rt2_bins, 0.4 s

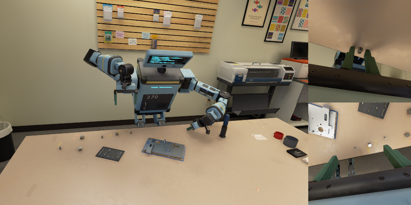R 415 -311 291, 0 0 -100, 0 -100 0, 110. L 341 210 17, -63 -30 -71, 43 -90 0, 24. Base. Camera 1453 -442 731, -88 27 -38, 26 96 7

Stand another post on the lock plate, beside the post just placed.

0 128 128 128 128 128 128 0 128 128 128 128 128 128 239 128 128 128
